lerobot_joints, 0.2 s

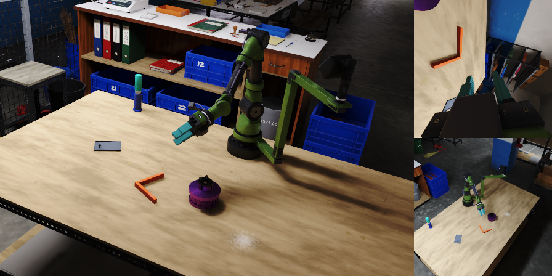R joints 1 1 34 142 47 -38 -131, 397 174 199, 88 19 -43, 29 50 81, 44. Camera 853 1462 948, -36 -80 -47, -93 36 10
{"j1.pos": 0.5, "j2.pos": 1.5, "j3.pos": 33.7, "j4.pos": 141.9, "j5.pos": 47.4, "j6.pos": -37.6, "j7.pos": -130.7, "grip.pos": 47}

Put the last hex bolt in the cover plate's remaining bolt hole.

{"j1.pos": 6.1, "j2.pos": 0.2, "j3.pos": 29.4, "j4.pos": 141.6, "j5.pos": 18.9, "j6.pos": -30.9, "j7.pos": -108.6, "grip.pos": 47}
